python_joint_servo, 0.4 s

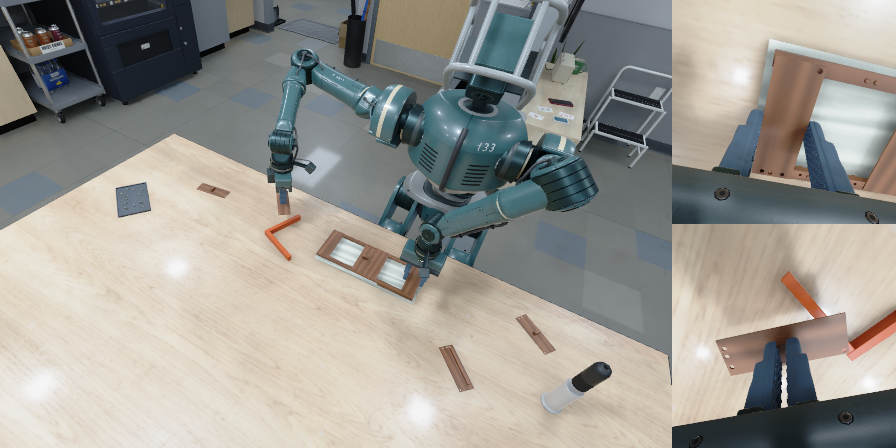R joints 40 103 -57 125 -91 71 -105, 290 -435 844, 0 0 -100, 77 64 0, 7. L joints 120 -1 -138 121 -82 36 -75, 306 33 790, 1 0 -100, 2 -100 0, 38. Torso joints 325. Base. Camera 978 73 1612, -64 -29 -71, -49 87 9
right.servo_j([0.701, 1.801, -0.993, 2.174, -1.583, 1.240, -1.837])
right.gripper.move(0.007)
left.servo_j([2.088, -0.012, -2.411, 2.109, -1.426, 0.622, -1.303])
left.gripper.move(0.038)
torso.move(0.325)
base.move(0.000, 0.000, 0.000)

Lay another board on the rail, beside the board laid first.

right.servo_j([0.702, 1.803, -0.990, 2.175, -1.580, 1.244, -1.838])
right.gripper.move(0.000)
left.servo_j([2.059, 0.017, -2.388, 2.101, -1.433, 0.664, -1.315])
left.gripper.move(0.053)
torso.move(0.323)
